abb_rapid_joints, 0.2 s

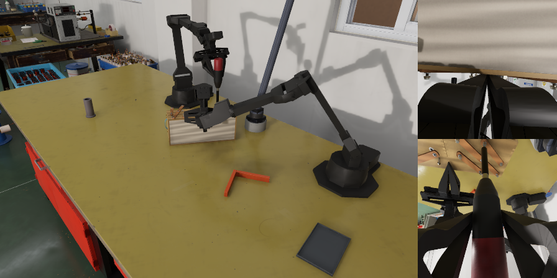R joints 73 -18 111 2 40 -2, 178 -74 279, 20 70 -68, -96 28 1, 36. L joints 49 38 77 78 72 -111, 273 -65 135, -57 -76 -31, 80 -60 -1, 0. Camera 1002 781 664, -58 -64 -50, -74 67 1
T_ROB_R: MoveAbsJ [72.8,-17.9,110.6,1.8,40.4,-1.6], vmax, fine, tool0;
T_ROB_R: g_MoveTo 35.7;
T_ROB_L: MoveAbsJ [49.1,38.3,77.1,77.9,71.8,-110.7], vmax, fine, tool0;
T_ROB_L: g_MoveTo 0.0;

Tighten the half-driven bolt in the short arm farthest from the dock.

T_ROB_R: g_MoveTo 25.7;
